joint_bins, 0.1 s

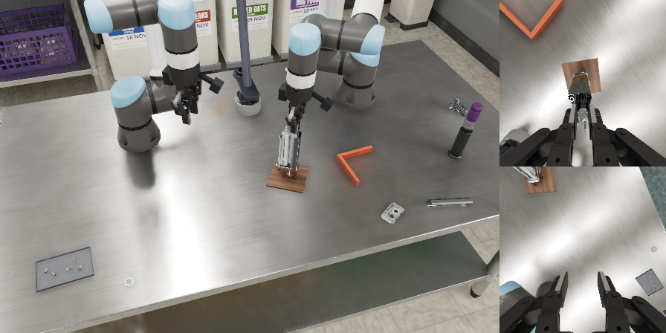R joints 4 -21 108 87 90 -51, 389 -261 341, 0 0 -100, 82 -57 0, 40. L joints 34 2 106 108 89 83, 391 37 228, 0 -1 -100, 76 -64 0, 14. Camera 1279 -348 1043, -67 19 -72, 27 96 -1

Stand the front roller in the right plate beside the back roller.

128 128 128 128 128 128 120 128 128 129 129 128 128 0
